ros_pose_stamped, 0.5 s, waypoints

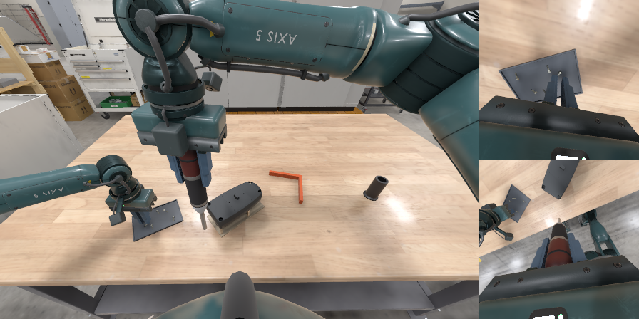R 330 78 1068, 0 1 -100, -17 -99 -1, 34. L 427 299 785, 0 -1 -100, 1 100 -1, 9. Base. Head 0 39. Camera 115 0 1278, 78 0 -63, 0 -100 0
right_pose: {position: {x: 0.3303, y: 0.0780, z: 1.0679}, orientation: {x: -0.996, y: 0.085, z: 0.001, w: 0.005}}
right_gripper: {position: 0.0336}
left_pose: {position: {x: 0.4266, y: 0.2990, z: 0.7851}, orientation: {x: 0.003, y: 1.000, z: -0.003, w: 0.002}}
left_gripper: {position: 0.0087}
base: {forward: 0.0000, left: 0.0000, turn_left: 0.000}
head: {pan: 0.000, tilt: 0.679}

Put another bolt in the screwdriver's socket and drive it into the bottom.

right_pose: {position: {x: 0.3302, y: 0.0780, z: 1.0690}, orientation: {x: -0.996, y: 0.085, z: 0.001, w: 0.005}}
right_gripper: {position: 0.0000}
left_pose: {position: {x: 0.4275, y: 0.2993, z: 0.7756}, orientation: {x: -0.049, y: 0.999, z: -0.003, w: 0.000}}
left_gripper: {position: 0.0094}
